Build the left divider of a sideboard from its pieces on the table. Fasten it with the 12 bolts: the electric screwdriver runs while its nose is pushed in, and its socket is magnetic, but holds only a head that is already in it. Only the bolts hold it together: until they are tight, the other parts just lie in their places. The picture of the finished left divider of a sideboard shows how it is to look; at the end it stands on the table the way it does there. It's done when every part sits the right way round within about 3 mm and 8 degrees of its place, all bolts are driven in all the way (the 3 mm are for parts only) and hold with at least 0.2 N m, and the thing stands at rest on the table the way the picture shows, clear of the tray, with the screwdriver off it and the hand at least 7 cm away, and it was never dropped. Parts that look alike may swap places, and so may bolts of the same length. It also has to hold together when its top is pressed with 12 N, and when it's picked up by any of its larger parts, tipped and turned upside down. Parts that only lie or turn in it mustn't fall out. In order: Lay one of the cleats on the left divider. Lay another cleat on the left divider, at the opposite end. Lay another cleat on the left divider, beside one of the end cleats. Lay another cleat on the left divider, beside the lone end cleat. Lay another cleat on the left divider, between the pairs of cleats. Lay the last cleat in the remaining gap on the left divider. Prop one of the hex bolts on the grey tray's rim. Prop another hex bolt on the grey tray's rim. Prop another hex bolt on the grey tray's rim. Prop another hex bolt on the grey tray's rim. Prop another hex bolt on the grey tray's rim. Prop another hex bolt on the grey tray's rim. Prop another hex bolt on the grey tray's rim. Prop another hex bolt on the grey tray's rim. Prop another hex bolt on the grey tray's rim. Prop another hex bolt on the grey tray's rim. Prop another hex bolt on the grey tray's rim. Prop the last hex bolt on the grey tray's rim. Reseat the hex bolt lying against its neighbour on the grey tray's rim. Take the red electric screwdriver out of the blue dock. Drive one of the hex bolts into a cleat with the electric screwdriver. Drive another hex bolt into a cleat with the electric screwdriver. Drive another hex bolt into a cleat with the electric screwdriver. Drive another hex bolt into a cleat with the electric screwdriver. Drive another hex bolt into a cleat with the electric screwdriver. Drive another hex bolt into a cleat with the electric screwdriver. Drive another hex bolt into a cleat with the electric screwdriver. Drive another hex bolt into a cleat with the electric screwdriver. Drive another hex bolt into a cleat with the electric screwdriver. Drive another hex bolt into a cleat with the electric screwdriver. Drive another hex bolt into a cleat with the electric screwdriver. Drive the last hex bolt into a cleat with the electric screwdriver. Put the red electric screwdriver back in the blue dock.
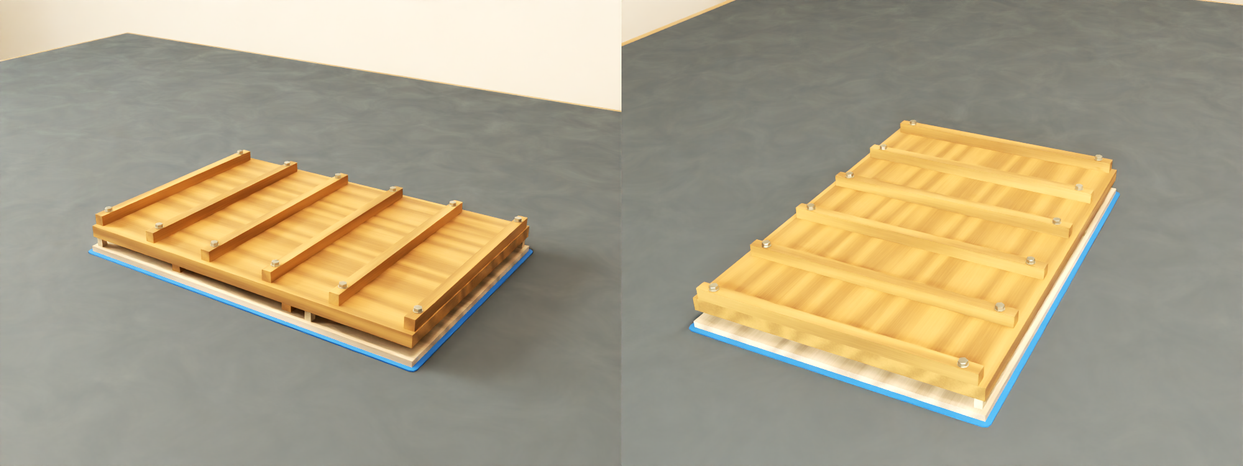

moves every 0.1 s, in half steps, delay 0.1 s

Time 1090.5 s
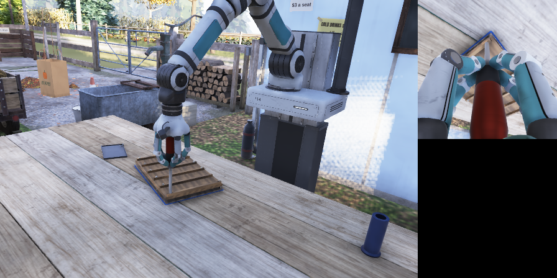C520 R478597457499600501453499588019t500482645i517494645m510514645r490513645l484494645e535469512

Rt501523485
Rt501523485
Rt501523485
Rt501523485
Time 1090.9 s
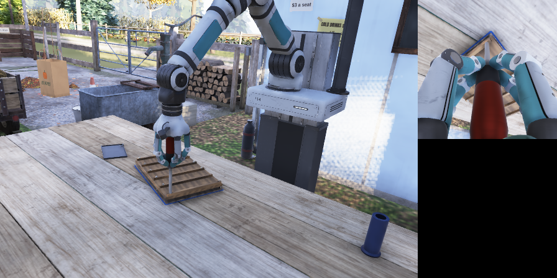C520 R478597457499600501453499588019t500482645i517494645m510514645r490513645l484494645e535469512

Rt501523485
R501508502501502502500t502522485i471511477m482482483r513472478l530501480
Rt502522485m479483483r510471478l529498481
Rt502522485i471511478m482482483
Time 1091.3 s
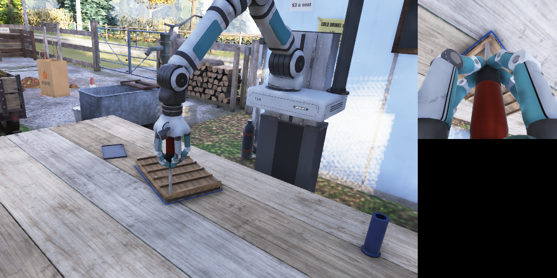C520 R478597457499600501453499588019t500481645i517492645m512513645r492515645l483496645e535469512

Rt502523485i471511477r513473478
Rt502523485i470510477l530503480
Rt502524484i469509476m484480483r516474477l530504479
Rt502524484l530505479
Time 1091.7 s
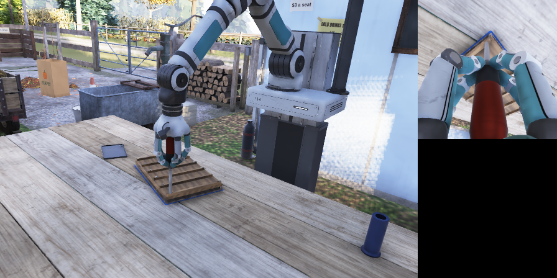C520 R478597457499600501453498588019t500481645i517494645m510514645r490513645l484494646e535469512

Rt502524484
Rt502524484
Rt502524484
Rt502524484
Rt502524484
Rt502524484
R501504504t502524484m485480483
R501496504t502524484
R501486504t502524484
R501480504t502524484
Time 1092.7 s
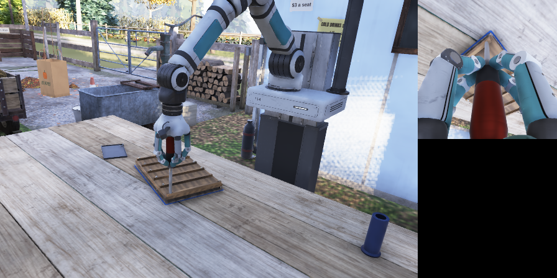C520 R478596457499600501453498588019t500481645i517494645m510514645r490513645l484494646e535469512

R495468510496502499500t502524484
R484458533489508493500t502524484
R469462559485514488500t502524484
R456482581482518483500t502524484
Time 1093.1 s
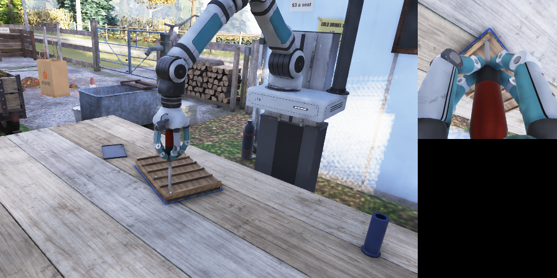C520 R477590460500600497455502590019t500481645i517494645m510514645r490513645l484494646e536465517

R453500592478522480500t502524484
R454506596478524480500t502524484
R455504598477524482500t502524484
R456504601474524486500t502524484
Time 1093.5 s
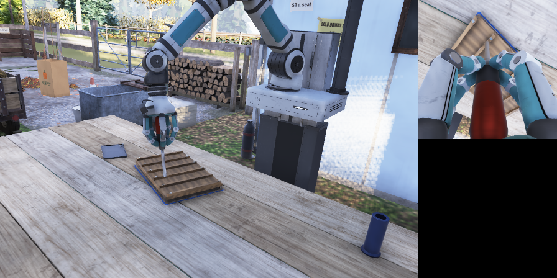C520 R467589478512597481472522594019t500481645i517494645m510514645r490513645l484494646e529464529

R462506604473526488500t502524484
R469510601471528491500t501524484
R477516601470530491500t501524484
R481518599470530493500t501524484
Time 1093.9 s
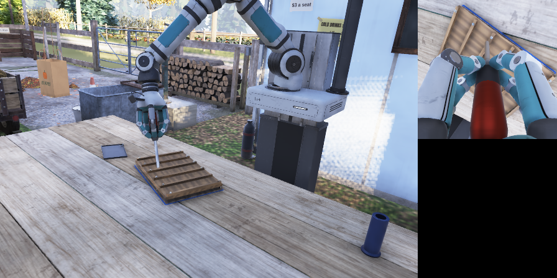C520 R459591500516590459493543590019t500481645i517494645m510514645r490513645l484494646e521465544

R484518601470532498500t501524484r516474478
R486518602469534502500t501524484
R491520604470536504500t501524484m485479483
R496522605471540508500t501524484
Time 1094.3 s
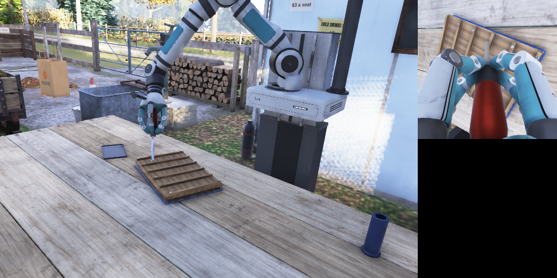C520 R454595521505577436515563576019t500481645i517494645m510514645r490513645l484494646e516468560

R499522604472542512500t501524484
R504520600474544515500t501524484
R506518593477544519500t501524484
R505516583484544520500t501524484i469508477
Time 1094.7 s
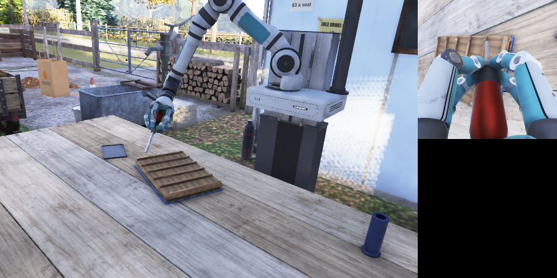C520 R452599541481562424529577556019t500481645i517494645m510514645r490513645l484494646e515473578

R502516573491542522500t501524484
R500516568497542522500t501524484
R498514562502540525500t501524484r516475478
R493510560510536524500t501524484m486480484
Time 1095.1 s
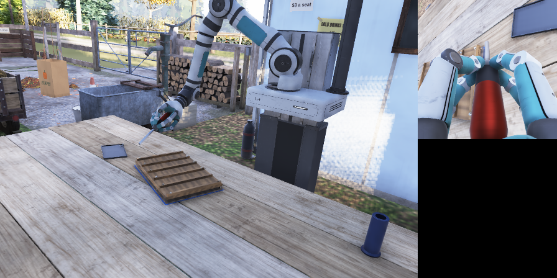C520 R452603559447548430531588537019t500481645i517494645m510514645r490513645l484494646e516477590

R490510556516534522500t501524484
R485508554520532523500t501524484
R482512546521526518500t501524484
R484528535517518511500t501524484l529506480
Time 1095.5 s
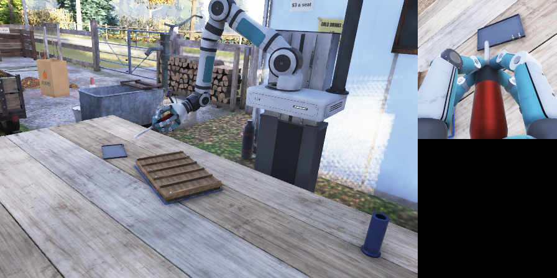C520 R448606575421541455524589538019t500481645i517494645m510514645r490513645l484494646e516481594

R486540522510512505500t501524484
R492542509t501524484
R497534499502504499500t501524484
R501516497t501524484
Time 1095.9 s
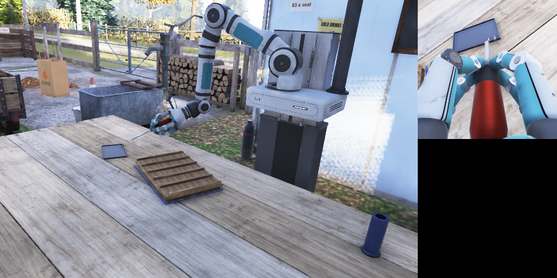C520 R445614581415540466524587542019t500481645i517494645m510514645r490513645l484494646e512488596

Rt501524484
Rt501524484
Rt501524484
Rt501524484
Rt501524484
Rt501524484
Rt501524484
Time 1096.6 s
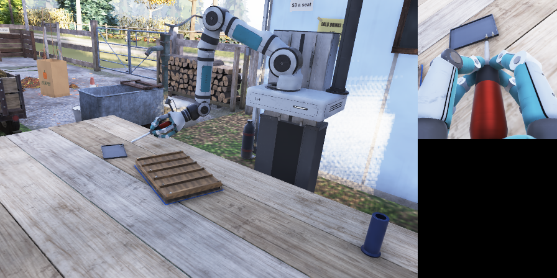C520 R445616581415540467525587543019t500481645i517494645m510514645r490513645l484494646e511490596

Rt501524484
Rt501524484
Rt501524484
Rt501524484
Rt501524484i469507477
Rt501524484
Rt501524484
Rt501524484
Rt501524484
Rt501524484
Rt501524484
Rt501524484
Rt501524484
Rt501524484
Rt501524484
Rt501524484
Rt501524484
Rt501524484
Rt501524484
Rt501524484
Rt501524484
Rt501524484
Rt501524484
Rt501524484
Rt501524484
R497500497t501524484m486479484
R485502493t501524484
R478502491t501524484
R481502494t501524484
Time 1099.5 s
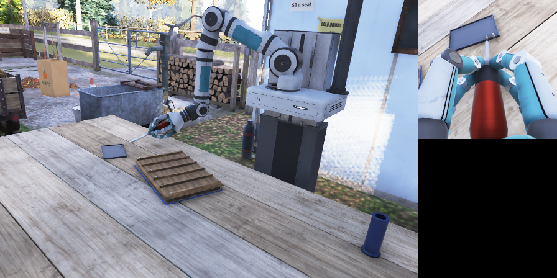C520 R442617580415540467525587543019t500481645i517494645m510514645r490513645l484494646e510491595

R489500498t501524484
R495498498t501524484
R497498497t501524484
Rt501524484
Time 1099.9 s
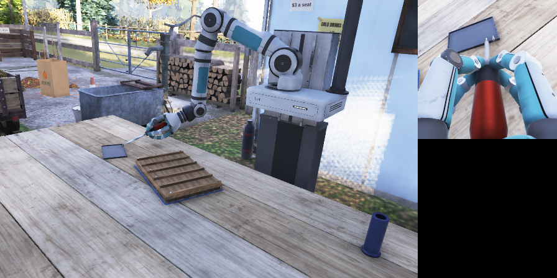C520 R440618580415540467525587543019t500481645i517494645m510514645r490513645l484494646e509492593

R499498498t501524484
Rt501524484
Rt501524484
Rt501524484
Rt501524484
Rt501524484
Rt501524484
Rt501524484
Rt501524484
Rt501524484
Rt501524484
Rt501524484
R500500500t501524484
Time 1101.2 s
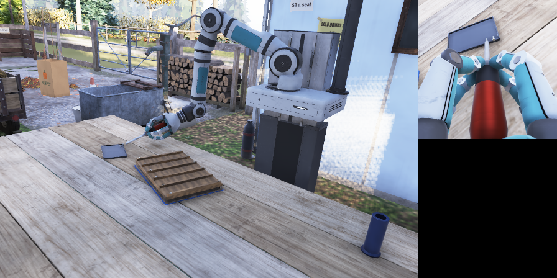C520 R439618579415540467525587543019t500481645i517494645m510514645r490513645l484494646e508492593

R499500498t501524484
R499500498t501524484
R499500498t501524484
Rt501524484
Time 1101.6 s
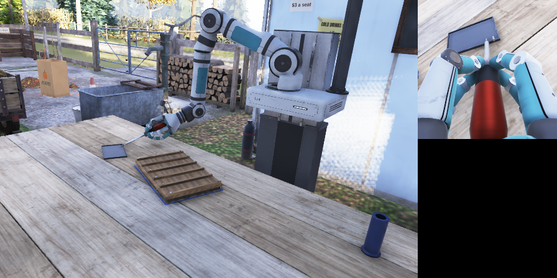C520 R439618579415540467525587543019t500481645i517494645m510514645r490513645l484494646e508493593

R499498498t501524484
R499498498t501524484
R499500498t501524484
R499500498t501524484
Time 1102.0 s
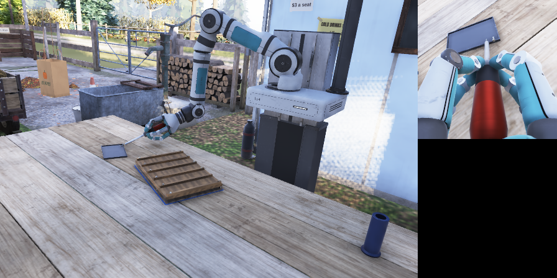C520 R438618579415540467525587543019t500481645i517494645m510514645r490513645l484494646e508493592

Rt501524484
R499498498t501524484
R499500498t501524484
R499500498t501524484
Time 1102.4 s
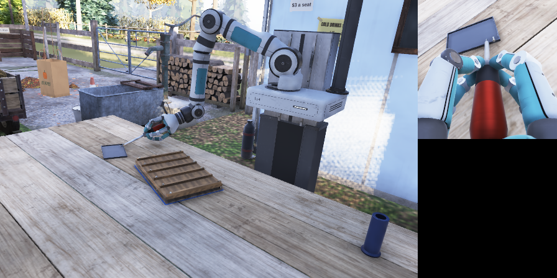C520 R438619579415540467525587543019t500481645i517494645m510514645r490513645l484494646e507493592

Rt501524484
Rt501524484
Rt501524484
Rt501524484
Rt501524484
Rt501524484
Rt501524484
R499498498t501524484
R499500498t501524484
R499500498t501524484
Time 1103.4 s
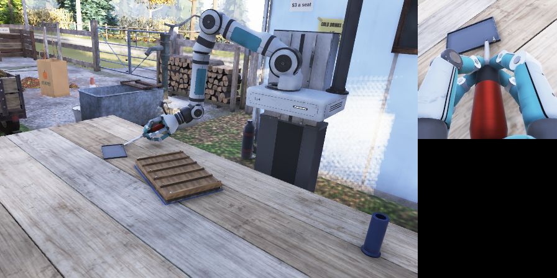C520 R437619578415540467525587543019t500481645i517494645m510514645r490513645l484494646e507494592

R499498498t501524484
R499498498t501524484
Rt501524484
Rt501524484
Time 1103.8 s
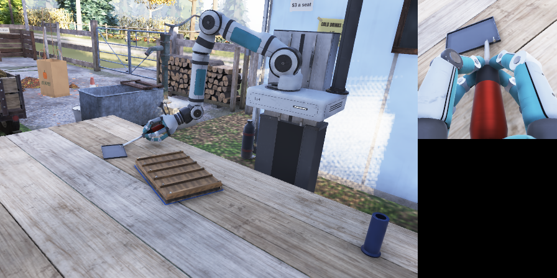C520 R437620578415540467525587543019t500481645i517494645m510514645r490513645l484494646e507494592

Rt501524484
Rt501524484
Rt501524484
Rt501524484
Rt501524484
Rt501524484
Rt501524484
Rt501524484
R502498499t501524484
R499500498t501524484
R497500497t501523484
R494502496t501523484
R494504496t501524484
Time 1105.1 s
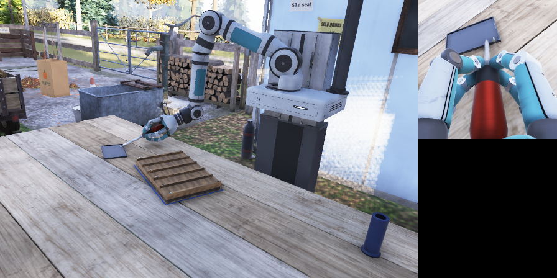C520 R436620578414540467524587542019t500481645i517494645m510514645r490513645l484494646e507495592

Rt501524484m485480483l530506479
Rt501523485
Rt501523485
R499498498t501523485
R503496501t501524484i469508476
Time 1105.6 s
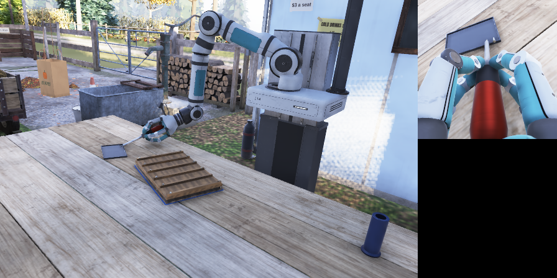C520 R436620578414540467524587542019t500481645i517494645m510514645r490513645l484494646e506495591

R505492502t501524484m485479483
R507488502t501524484
R509480501t501524484
R510474503t501524484
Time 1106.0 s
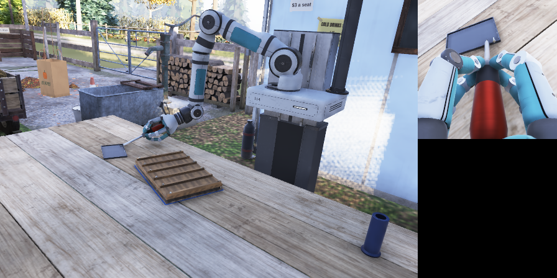C520 R437619578415540467524587542019t500481645i517494645m510514645r490513645l484494646e507494592

R508470504t501524484
R505470502t501524484
R504478501t501524484
Rt501524484
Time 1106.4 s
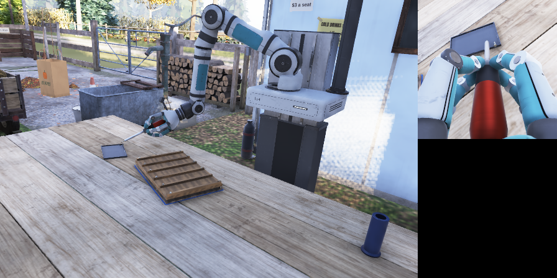C520 R438613579415540467525587543019t500481645i517494645m510514645r490513645l484494646e510488591

Rt501524484
Rt501524484
Rt501524484
Rt501524485
Rt501524485
Rt501524484
Rt501523485i470507478m486479483l529506479
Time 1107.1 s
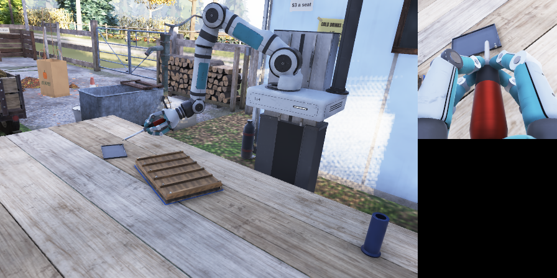C520 R438612579415540467525587543019t500481645i517494645m510514645r490513645l484494646e510487591

Rt501522486m486480484l529505480
Rt501522485r515475479
Rt501523485
Rt501523485
Rt501523485r515476479
Rt501522485l528505480
Rt501522485
R508484497497498499500t501523485m487480484
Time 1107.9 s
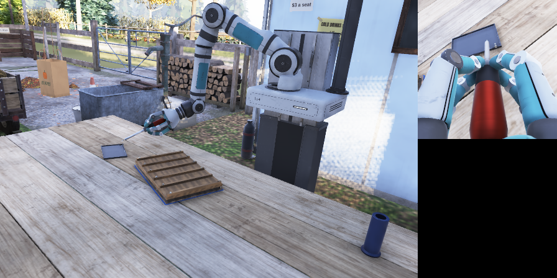C520 R438612579415540467525587543019t500481645i517494645m510514645r490513645l484494646e510488591

R516460492492494496500t501523485
R528450484485488488500t501523485m486480484
R543464473478482478500t501523485l528506480
R551476464478478474500t501523485
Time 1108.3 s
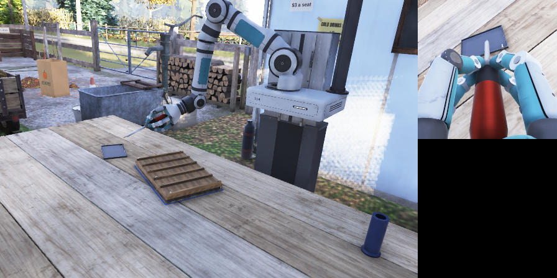C520 R441606577418542461527588538019t500481645i517494645m510514645r490513645l484494645e514481591

R552480459481476470500t501523485
R550478455485476469500t501523485
R548478454489474468500t501523485
R546478448495472468500t501523485
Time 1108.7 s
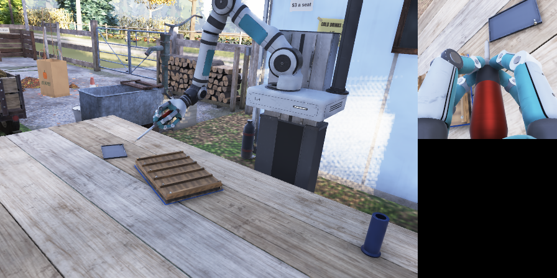C520 R453602568436550442540586531019t500481645i517494645m510514645r490513645l484494645e520473590

R542476443502470468500t501523485i470506478
R540474438509468470500t501523485
R536474433516466471500t501523485
R537474428521466474500t501523485
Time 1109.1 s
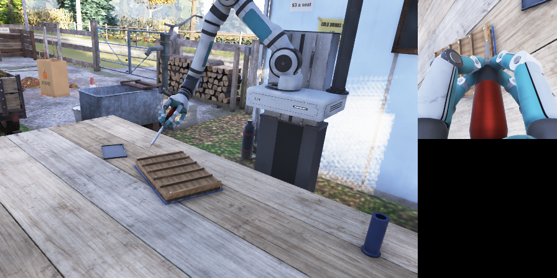C520 R462597556463563431551575542019t500481645i517494645m510514645r490513645l484494645e524465583

R537474422525464479500t501523485l528506481
R541474414528462482500t501523485
R542474407531460485500t501523485
R546476406533460491500t501523485
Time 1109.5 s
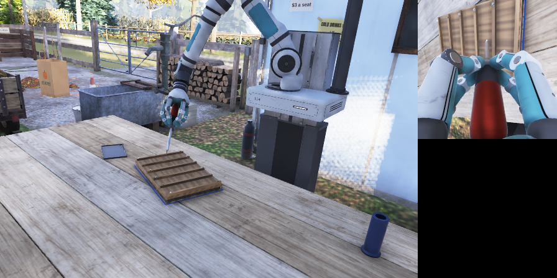C520 R471593539493579438548557567019t500481645i517494645m510514645r490513645l484494646e529457568

R550476405533460497500t501523485
R554480405532462500500t501523485
R560482410528462503500t501523485
R564484415528462507500t501523485
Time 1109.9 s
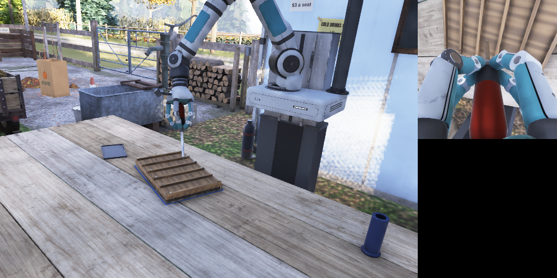C520 R482589519511591461526535590019t500481645i517494645m510514645r490513645l484494646e538452552

R565486417525464511500t501523485m487480484
R570488419523464513500t501523485
R575490422520464516500t501523485
R578492425517464518500t501523485
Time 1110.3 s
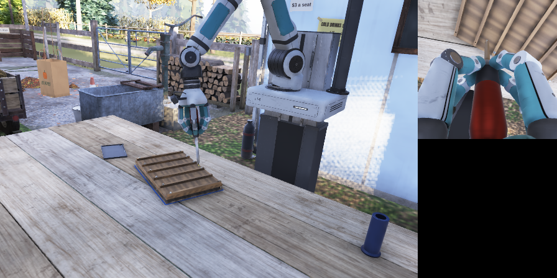C520 R497587500512598484496516599019t500481645i517494645m510514645r490513645l484494645e548448541

R580494431514466516500t501523485
R567500441511470513500t501523485
R547508457509478508500t501523485
R526510472506488504500t501522485
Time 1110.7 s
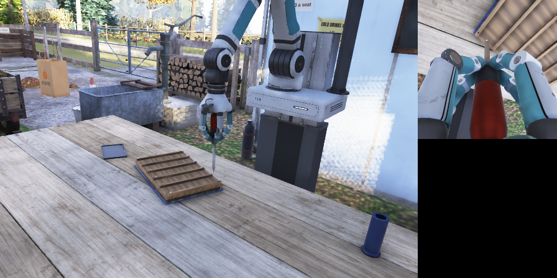C520 R513586485501600498470502595019t500481645i517494645m511514645r490513645l484494645e558446534

R513506487501494502500t501522485
R507502496500496500500t501523485
Rt501523485m486480484
R502498499t501523485r516476479
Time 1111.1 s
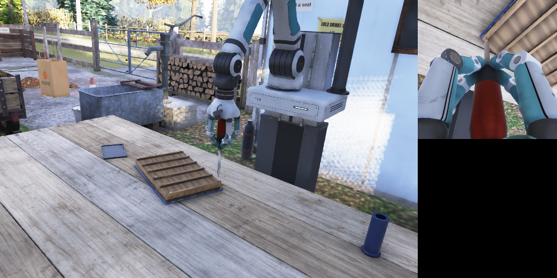C520 R517588481499600501464499593019t500481645i517494645m511514645r490513645l484494645e559447531

Rt501522485
R499498503t501522485
Rt501523485r515476479
Rt501523485
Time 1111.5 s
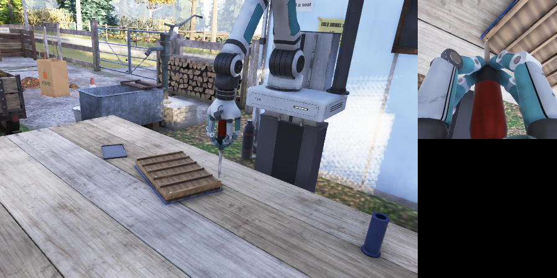C520 R517588480499600501463498593019t500481645i517494645m510514645r490513645l484494645e559448530

Rt501523485
Rt501522485
Rt501522485
Rt501523485
Rt501523485
Rt501523485
Rt501522485
Rt502522485
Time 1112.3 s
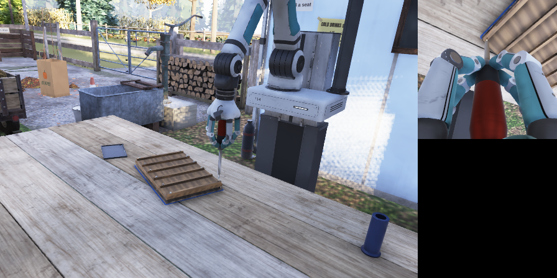C520 R517589480499600501463498593019t500481645i517494645m510514645r490513645l484494645e559448530

Rt502523485
Rt502523485
R501500502t502523485
R501504502t502522486
R499508503t502522485
R499510503t502523485
R499512503t502523485
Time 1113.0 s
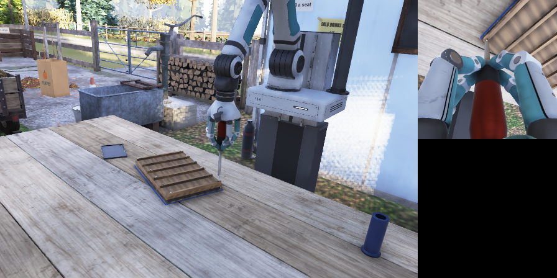C520 R517590480499600501463498593019t500481645i517494645m510514645r490513645l484494645e558448530

R499512503t502523485
R499508503t502522485
Rt502522485
R499504503t502523485
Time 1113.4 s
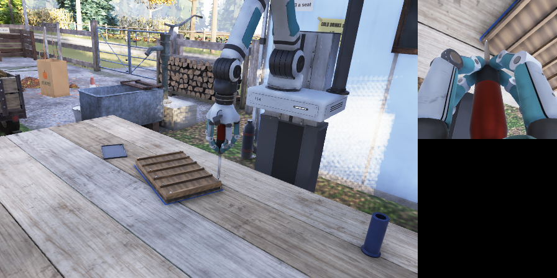C520 R517592480499600501463498593019t500481645i517494645m510514645r490513645l484494645e557449528

Rt502523485
Rt502523485
Rt502522485
Rt502522485
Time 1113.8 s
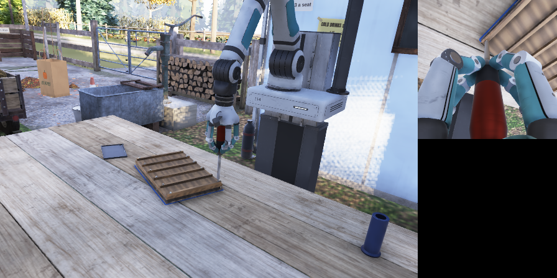C520 R517593480499600501463498593019t500481645i517494645m510514645r490513645l484494645e556449528

R501498502t502523485
R501502502t502523484i469507477
R501506502t502523484
R501506502t502523485
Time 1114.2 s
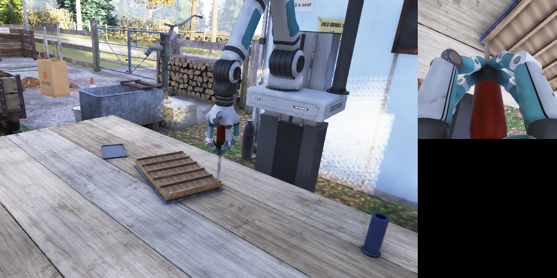C520 R517594480499600501464498593019t500481645i517494645m510514645r490513645l484494645e556450527

R501504502t502523485
R501506502t502523485m486479483r516475479l528506480
R501506502t502523485
R501506504t502523485
